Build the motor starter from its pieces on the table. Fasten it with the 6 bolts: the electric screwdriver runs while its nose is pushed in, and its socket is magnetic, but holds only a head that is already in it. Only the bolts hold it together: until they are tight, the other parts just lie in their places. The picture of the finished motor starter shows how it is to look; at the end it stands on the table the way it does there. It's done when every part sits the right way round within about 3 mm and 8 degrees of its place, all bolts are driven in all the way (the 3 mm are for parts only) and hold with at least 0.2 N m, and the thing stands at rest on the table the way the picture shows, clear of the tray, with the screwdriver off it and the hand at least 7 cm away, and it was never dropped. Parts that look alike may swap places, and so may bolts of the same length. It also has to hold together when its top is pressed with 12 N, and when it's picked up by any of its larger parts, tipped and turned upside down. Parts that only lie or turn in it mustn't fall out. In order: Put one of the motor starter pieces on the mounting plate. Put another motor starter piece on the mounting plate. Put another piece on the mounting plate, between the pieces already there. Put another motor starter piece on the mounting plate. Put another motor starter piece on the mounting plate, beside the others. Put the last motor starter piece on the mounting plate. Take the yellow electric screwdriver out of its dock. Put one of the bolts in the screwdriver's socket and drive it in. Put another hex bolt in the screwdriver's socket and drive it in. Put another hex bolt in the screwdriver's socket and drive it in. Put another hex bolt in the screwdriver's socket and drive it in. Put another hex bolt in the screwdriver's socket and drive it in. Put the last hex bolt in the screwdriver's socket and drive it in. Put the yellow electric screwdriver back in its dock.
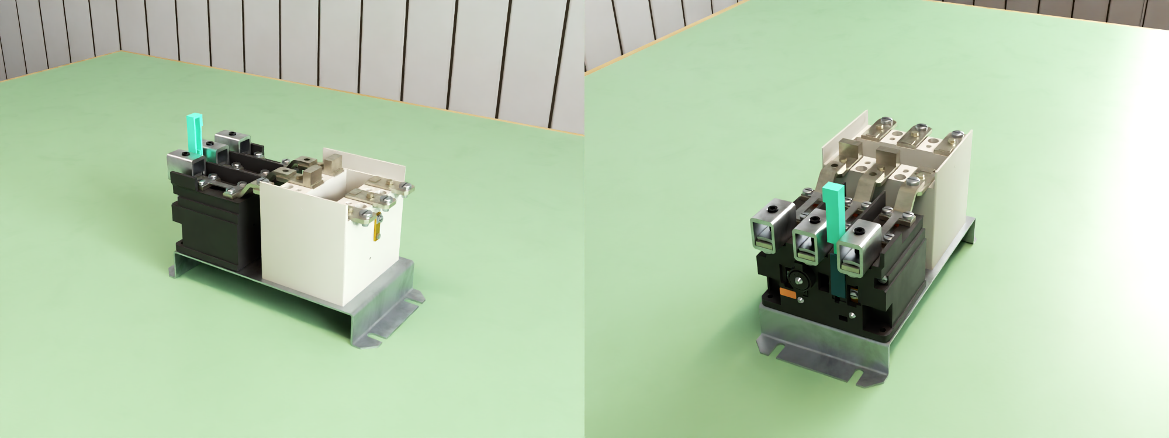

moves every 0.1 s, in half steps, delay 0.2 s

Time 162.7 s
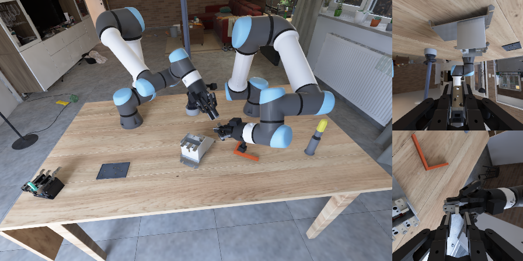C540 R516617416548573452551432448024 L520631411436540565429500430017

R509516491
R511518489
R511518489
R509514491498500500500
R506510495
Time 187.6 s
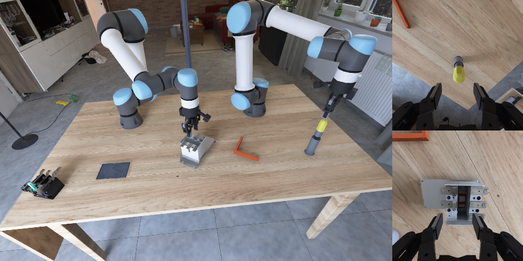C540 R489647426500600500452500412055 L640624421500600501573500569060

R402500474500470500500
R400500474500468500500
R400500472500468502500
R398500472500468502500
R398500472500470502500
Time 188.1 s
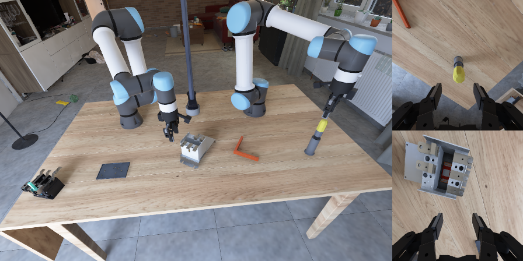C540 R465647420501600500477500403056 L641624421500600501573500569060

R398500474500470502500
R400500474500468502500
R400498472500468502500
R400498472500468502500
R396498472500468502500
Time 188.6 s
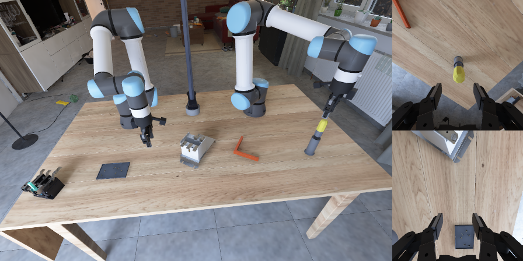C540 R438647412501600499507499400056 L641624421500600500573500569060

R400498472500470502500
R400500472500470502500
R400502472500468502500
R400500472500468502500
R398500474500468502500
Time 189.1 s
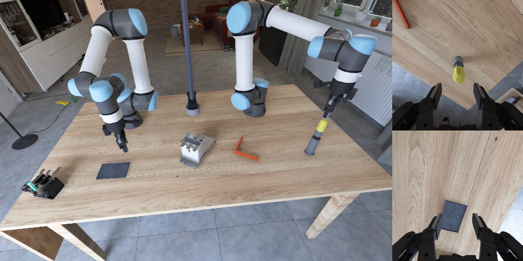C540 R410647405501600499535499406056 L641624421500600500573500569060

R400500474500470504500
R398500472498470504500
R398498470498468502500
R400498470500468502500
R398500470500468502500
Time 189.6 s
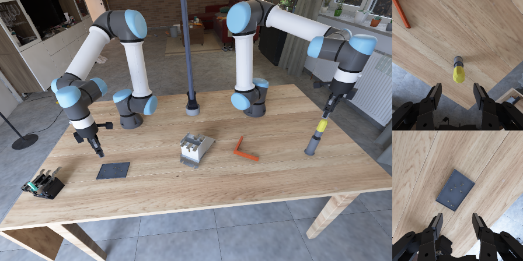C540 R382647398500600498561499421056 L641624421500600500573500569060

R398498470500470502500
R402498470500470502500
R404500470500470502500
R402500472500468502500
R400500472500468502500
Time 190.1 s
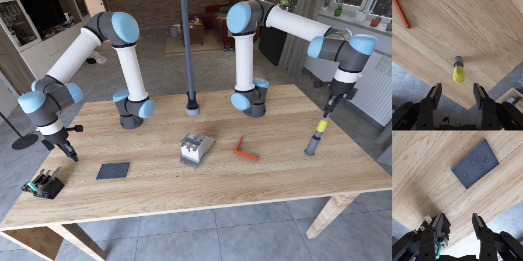C540 R355646390500600498582499442056 L641624421500600500573500569060

R402500472500470502500
R404500474500470502500
R412500477498472502500
R425502480498478500500
R447502486500484500500
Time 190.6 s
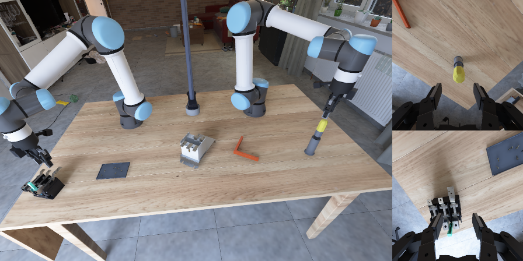C540 R328646383500600499595500469056 L641624421500600501573500569060

R469500491500490502500
R486500495
hold
hold
hold
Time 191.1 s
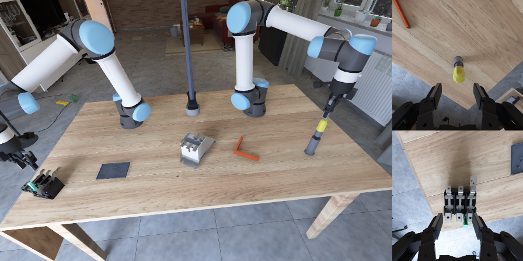C540 R315647379500600498598500482056 L640624421500600501573500569060

hold
hold
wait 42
R500502500500500500490
R502510500
R502522498
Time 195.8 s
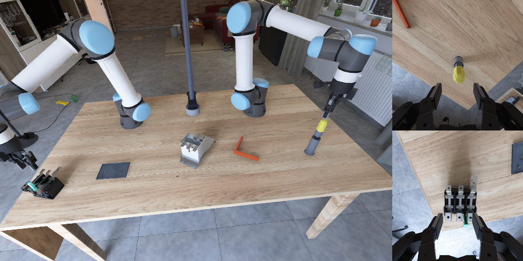C540 R315647379499600498598500482056 L640624421500600501573500569060

R504538496500502500500
R506552496
R506558496500502500500
R506556496500502500500
R504544496
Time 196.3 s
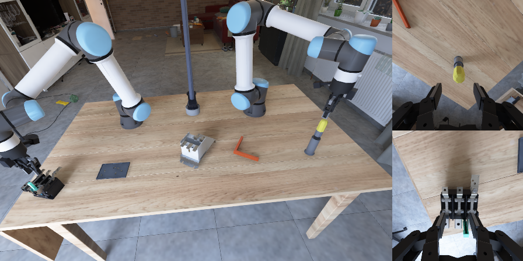C540 R316656379499600498598500481046 L641624421500600501573500569060

R502534498
R502522498
R502512500
R500504500
hold
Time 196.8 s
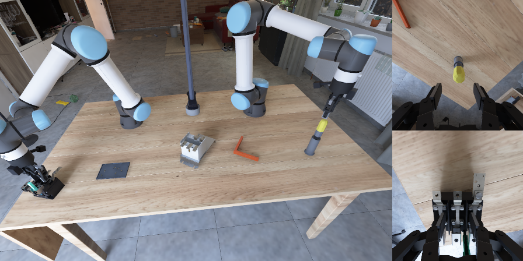C540 R317666378499600498598500480046 L641624421500600501573500569060

hold
R500500500500500500460
R500500500500500500460
R500500500500500500460
R500500500500500500490
R500500500500500500490
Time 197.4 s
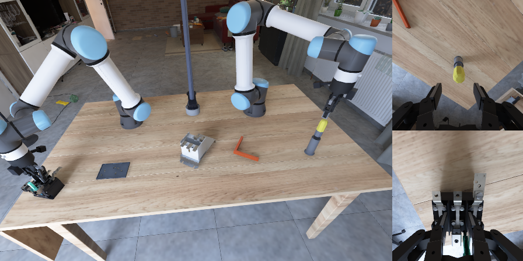C540 R317666378500600498598500480036 L641624421500600501573500569060

R500498500500500500490
R500494500
R500486500
R500480498
R498474498
R498472500
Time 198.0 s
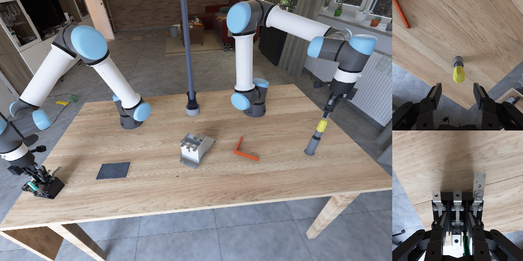C540 R318665378500600499598500480036 L640624421500600501573500569060

R498474500
R500482500
hold
hold
hold
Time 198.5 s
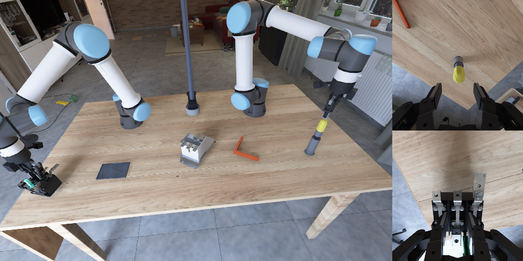C540 R317660378500600498598500480036 L641624421500600501573500569060

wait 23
R502494500
R510490503500496500500
R521484508500490500500
R543474515498482502500
R563464521500474500500
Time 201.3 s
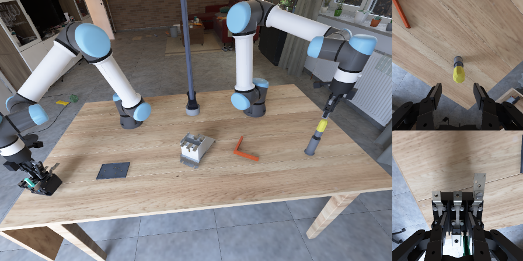C540 R319659378500600498598500482036 L641624421500600501573500569060

R574454526500468500500
R580452529500464500500
R584448529500462500500
R588448531502462500500
R588448531502462500500
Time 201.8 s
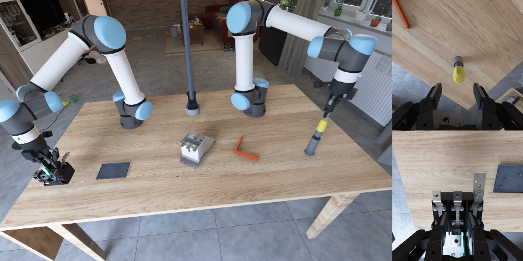C540 R337649385499600498599501510036 L640624421500600501573500569060

R588448531500462498500
R588450531500462498500
R588450533500462500500
R588458533502462500500
R590466531502462498500
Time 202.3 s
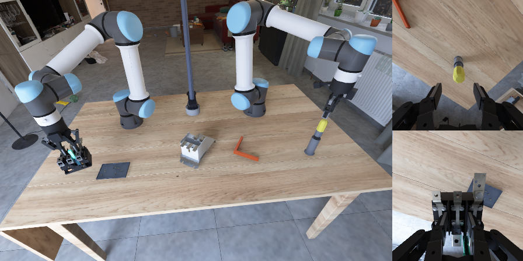C540 R362636393499600498589502545036 L641624421500600501573500569060

R594478532500460498500
R598486534500460498500
R599492536500462498500
R598494534500462498500
R599496536500462498500
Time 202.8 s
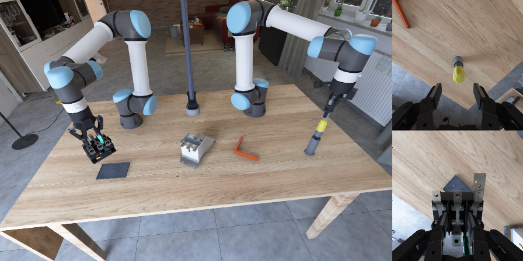C540 R387630402499600499567502574036 L640624421500600501573500569060

R597496536502462498500
R599496536502462498500
R601496536500460498500
R600496534500460498500
R600498534500462498500
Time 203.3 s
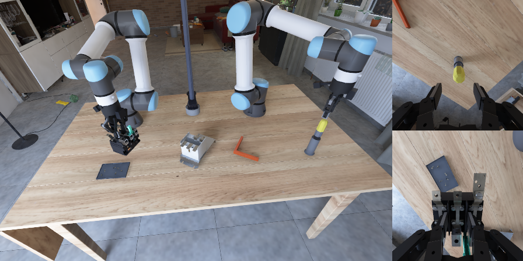C540 R414630412499600500537501593036 L640624421500600501573500569060

R598498534502462496500
R600496532500462496500
R598496532500462496500
R600496534500462498500
R597496536502462498500
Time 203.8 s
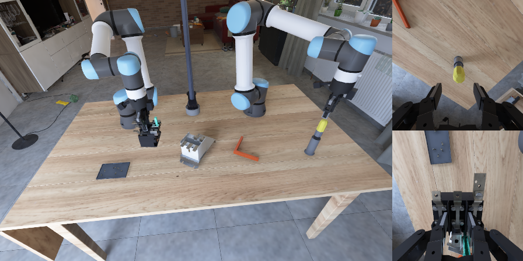C540 R441630421500600499501501600036 L640624421500600501573500569060

R599496536502460498500
R600498534502460496500
R600498534500462496500
R600498534500462496500
R598498534500462498500
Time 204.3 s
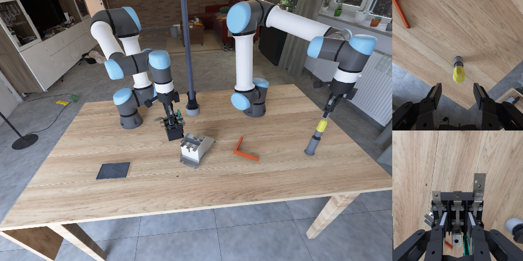C540 R468630431500600500465500594036 L640624421500600501573500569060

R598498534502462498500
R596500534502462498500
R584514529502462496500
R566532523500462496500
R543554513500464498500
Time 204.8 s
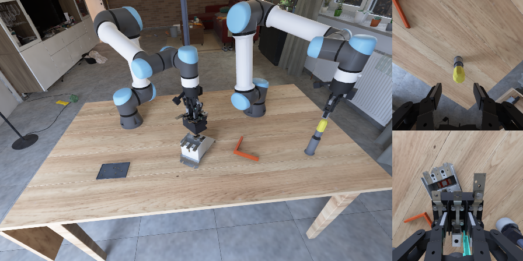C540 R494630441500600501434499575036 L640624421500600501573500569060

R524570506500468498500
R508572503502476498500
R502560500500484498500
R500542498500490498500
R498524498
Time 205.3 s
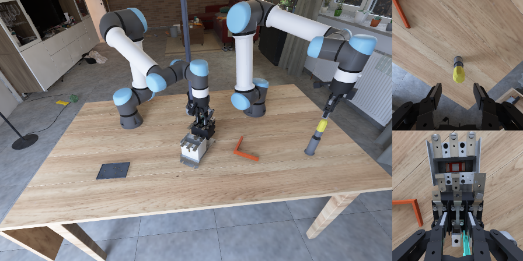C540 R503647444500600501415500553036 L641624421500600501573500569060

R498508498
hold
hold
hold
hold
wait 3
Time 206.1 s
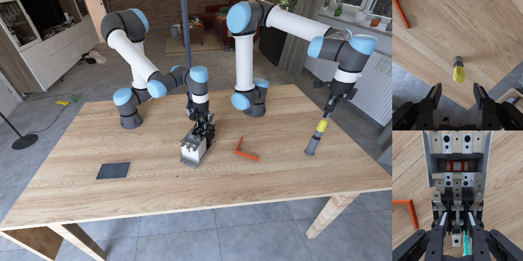C540 R502652444501600501414500550036 L640624421500600501573500569060

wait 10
R500500500
R500506498
R502510498502500500500
R502514498
R500514498
R500512498
R502506500
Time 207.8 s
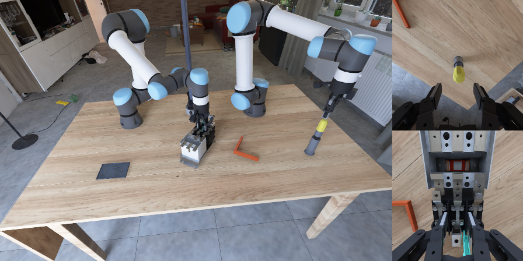C540 R503655443501600502414500550036 L640624421500600501573500569060

R502504500
R500504500
R500508500
hold
hold
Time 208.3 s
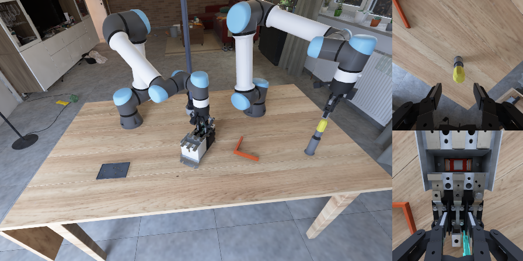C540 R503658443501600502414500550036 L641624421500600501573500569060

R500502500
hold
R498502500
R496502502
hold
R498500500
hold
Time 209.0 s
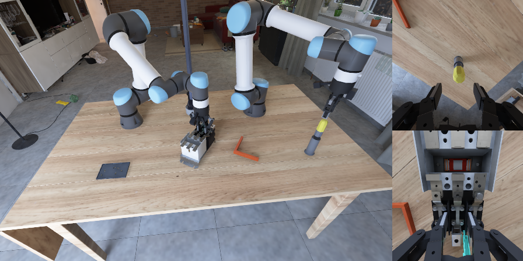C540 R502658443501600502414500550036 L641624421500600501573500569060

R498500498
R500500498
hold
R502502498
R502502500
R502502502
R500502502
R498500502
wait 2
R500500500
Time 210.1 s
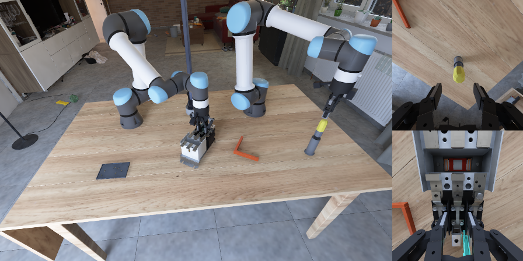C540 R503658443501600502414500551036 L641624421500600501573500569060

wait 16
R500504500500500502514
R500504500498500502507
hold
R500500500500502500500
hold
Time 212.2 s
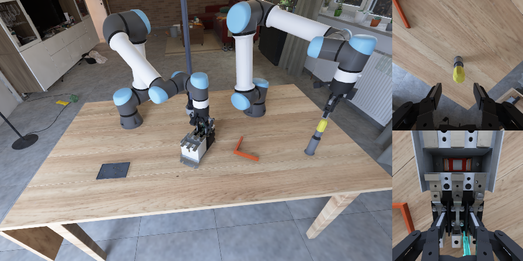C540 R503659443501600501413500550043 L640624421500600501573500569060

R500496500500500500500
R500490500
R500478500
R500468500
R500464498
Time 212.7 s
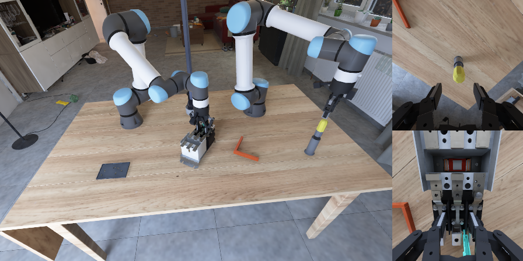C540 R502657443501600502414500551043 L641624421500600501573500569060

R500470498
R500482500
hold
hold
hold
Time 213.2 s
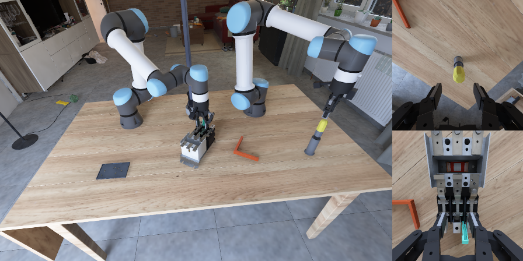C540 R503650443501600501414500551043 L641624421500600501573500569060

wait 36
R498500498500502500469
R486498495500508500500
R469496487500518500500
R446494478500532500500
R426492468500546502500
R411490461500554502500
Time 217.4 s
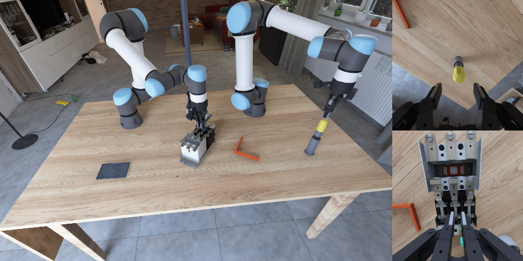C540 R499650442501600502417500556012 L640624421500600501573500569060

R405490458500558502500
R401490458500560502500
R401490458500560502500
R401494458498560504500
R399496456498560504500
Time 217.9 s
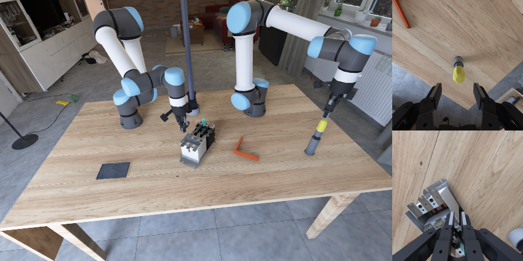C540 R475647431502600501455500589012 L641624421500600501573500569060

R399498456500560504500
R399498456500562502500
R399500456500562502500
R399500454500560504500
R401502456500560504500
